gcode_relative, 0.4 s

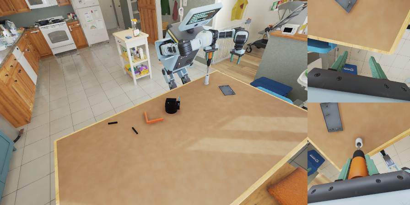R 361 33 1022, 1 0 -100, -36 -93 0, 36. L 447 284 942, 0 0 -100, -100 1 0, 60. Base. Camera 1265 -997 1617, -71 33 -63, 50 86 -11

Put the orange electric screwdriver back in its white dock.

T1 G91 G1 X2.3 Y-4.0 Z-6.7 A0.0 B0.0 C0.0 S26.0
